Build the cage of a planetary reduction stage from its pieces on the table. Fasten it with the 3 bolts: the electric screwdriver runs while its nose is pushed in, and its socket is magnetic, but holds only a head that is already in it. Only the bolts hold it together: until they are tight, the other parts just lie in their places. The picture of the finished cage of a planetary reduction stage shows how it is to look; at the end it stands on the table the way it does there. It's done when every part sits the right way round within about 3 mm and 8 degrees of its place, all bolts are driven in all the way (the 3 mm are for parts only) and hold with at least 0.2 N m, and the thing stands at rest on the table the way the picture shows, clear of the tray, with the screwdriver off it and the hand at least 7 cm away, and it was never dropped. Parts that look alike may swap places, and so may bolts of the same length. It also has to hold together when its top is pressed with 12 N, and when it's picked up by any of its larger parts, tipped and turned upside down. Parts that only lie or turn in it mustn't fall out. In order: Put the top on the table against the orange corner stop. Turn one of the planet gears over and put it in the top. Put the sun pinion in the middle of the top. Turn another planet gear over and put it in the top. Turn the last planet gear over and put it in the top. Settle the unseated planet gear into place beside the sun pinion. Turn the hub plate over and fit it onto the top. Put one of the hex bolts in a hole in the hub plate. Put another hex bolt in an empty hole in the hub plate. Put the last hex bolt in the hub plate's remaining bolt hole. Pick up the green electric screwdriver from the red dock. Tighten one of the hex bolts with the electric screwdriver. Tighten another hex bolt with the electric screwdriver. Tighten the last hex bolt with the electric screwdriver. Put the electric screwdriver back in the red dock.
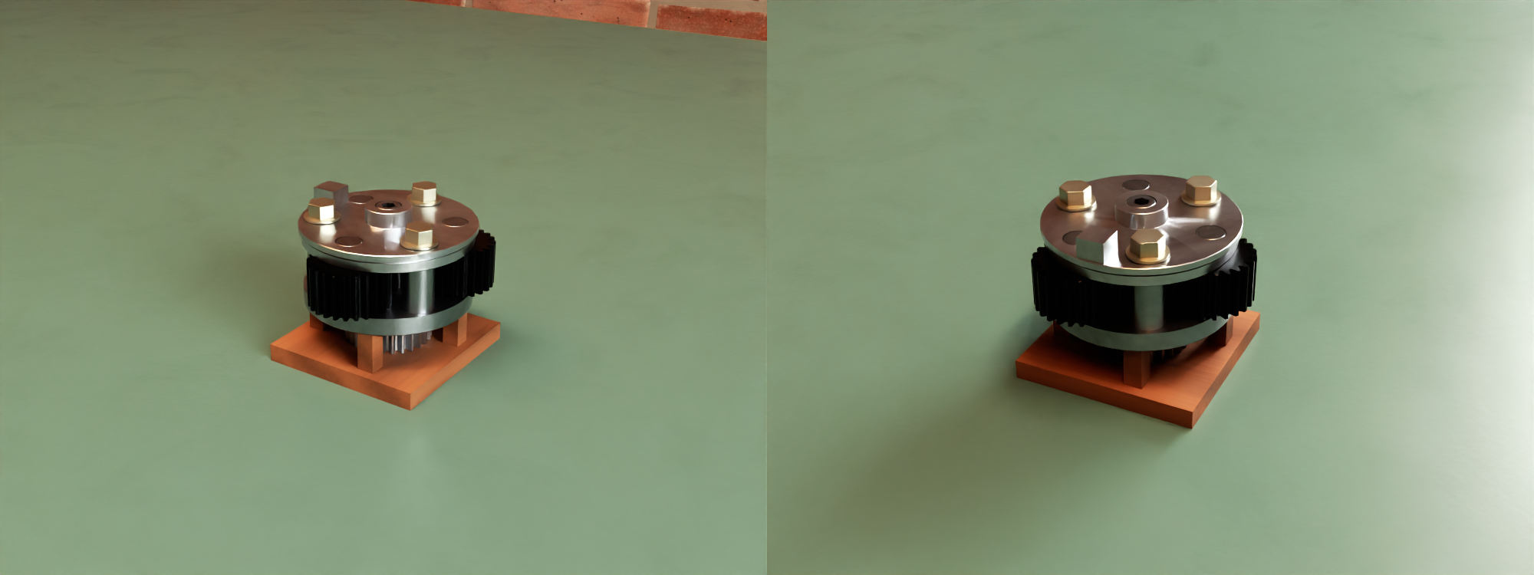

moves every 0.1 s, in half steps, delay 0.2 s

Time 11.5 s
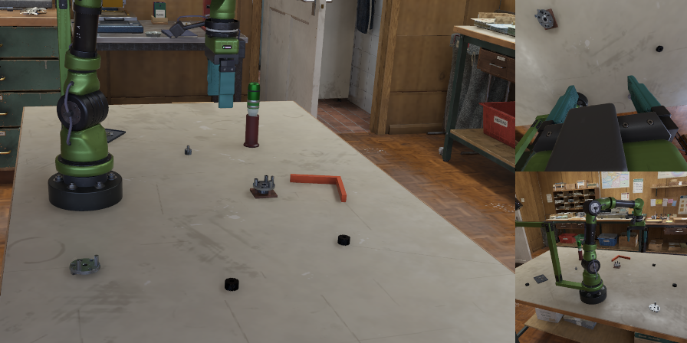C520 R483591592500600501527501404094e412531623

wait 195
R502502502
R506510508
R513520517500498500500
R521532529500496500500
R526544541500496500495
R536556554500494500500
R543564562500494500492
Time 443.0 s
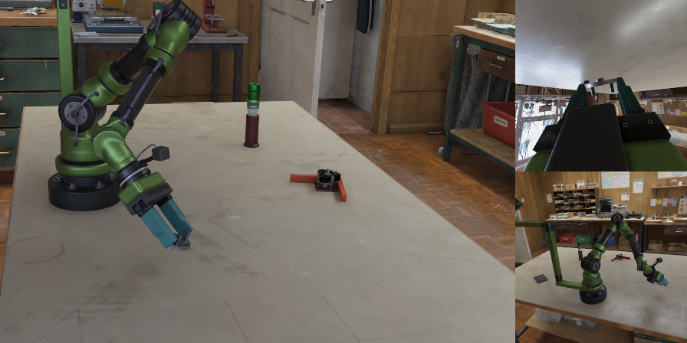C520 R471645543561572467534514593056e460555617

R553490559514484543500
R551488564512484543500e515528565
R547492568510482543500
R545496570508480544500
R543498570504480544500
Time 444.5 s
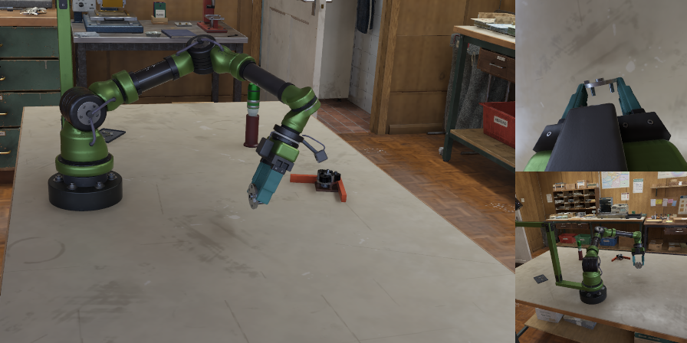C520 R506645597457586473469514594056e470581660

R515518567498484542500
R513522559500484536500
R510528541501488526500
R507536520499494514500
R504534506
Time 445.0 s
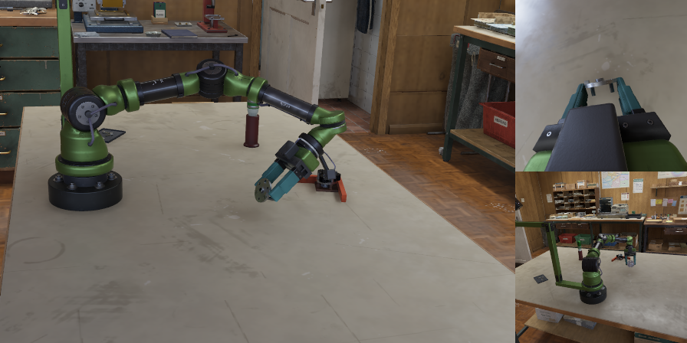C520 R510650615433563460451503587056e475595657

R502526500
R500516498
R500508500
R500504502500500500514
R500502500500500500509
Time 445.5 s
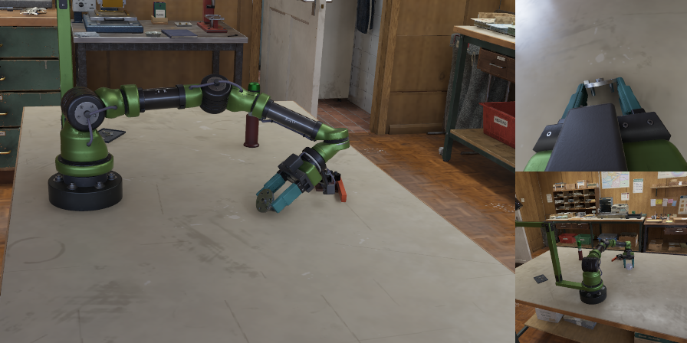C520 R511658618431559458449500586056e477603654

hold
hold
hold
hold
hold
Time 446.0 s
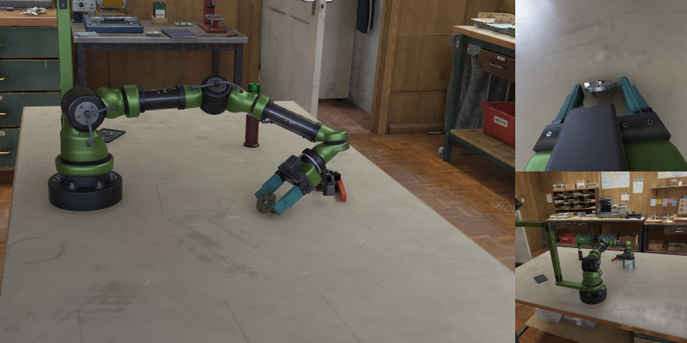C520 R511658618431559458449500586065e477603654

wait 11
R500492500
R500480500
R500462500
R500444500
R498438500504498500500
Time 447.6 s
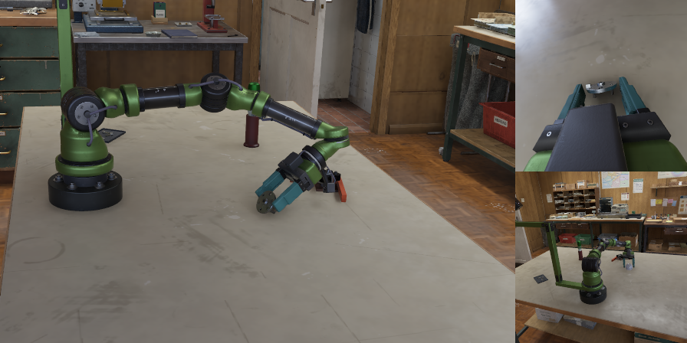C520 R511655618431559458449500586065e477602655

R498442500510494500503
R496456498518488501500
R492470496526482499495
R490484496532476497500
R490494498536474496489
